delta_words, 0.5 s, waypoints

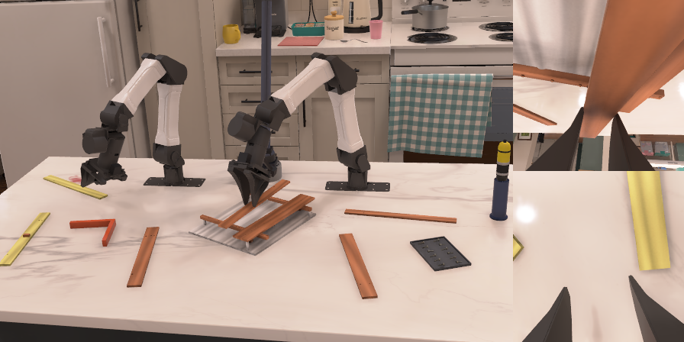R -563 802 1939, -41 91 5, 58 22 78, 52. L -62 783 1692, -32 79 -53, 82 -6 -57, 26. Camera 1634, -2 38 93, 100 6 0

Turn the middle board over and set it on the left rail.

R left 35 down 39 away 85 tipaway 11 cw 3 tipright 10 L right 18 down 37 away 20 tipnear 6 cw 4 tipright 6 close 5
